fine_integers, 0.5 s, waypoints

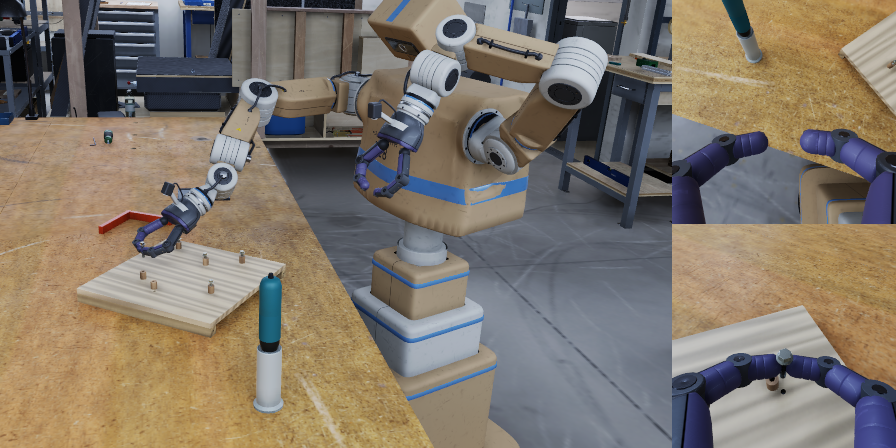R 699 -83 844, 85 15 -50, 17 -99 -1, 2, tips 0 -10 130, 0 9 130. L 428 323 1057, 53 0 -85, 0 -100 0, 23, tips 0 20 130, 0 -19 131. Base. Camera 1138 1258 1440, -53 -77 -35, -83 55 5
69866,-8341,84421,-26334,-2211,-15223,202,0,-977,12975,0,885,13038,42789,32266,105691,30177,36,8671,2272,0,1997,12979,0,-1936,13068,0,0,0

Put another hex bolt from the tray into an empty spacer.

70961,-6962,83367,-26322,-2359,-15374,54,0,-860,12922,0,742,12973,42772,32250,105692,30184,24,8666,2258,0,1990,12979,0,-1928,13076,-1,1,1
